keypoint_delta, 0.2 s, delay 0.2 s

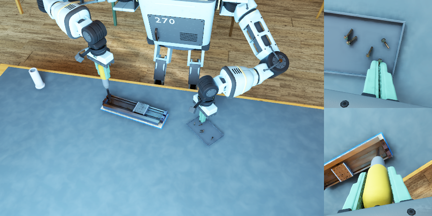R -257 806 877, 0 100 0, -80 0 60, 34. L 176 998 778, 0 100 0, -51 0 86, 2. Base. Camera 1013, -1 76 65, 100 1 0

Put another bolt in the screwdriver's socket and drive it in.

R498500500474500521529500480 L501502500502500495497500503 B500500500
